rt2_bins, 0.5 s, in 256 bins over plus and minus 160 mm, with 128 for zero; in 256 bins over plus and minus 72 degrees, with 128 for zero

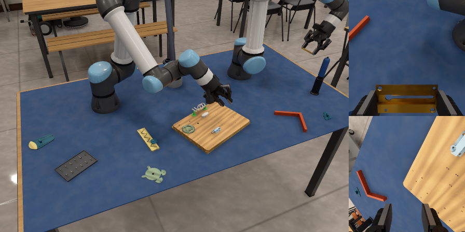R 457 54 162, 23 59 -78, -59 -55 -59, 36. L 306 666 236, 1 -58 -81, -100 -5 2, 66. Camera 1337 -579 925, -71 31 -63, 40 92 1

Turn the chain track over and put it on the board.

0 118 148 154 150 109 147 147 179 54 148 99 127 127 88
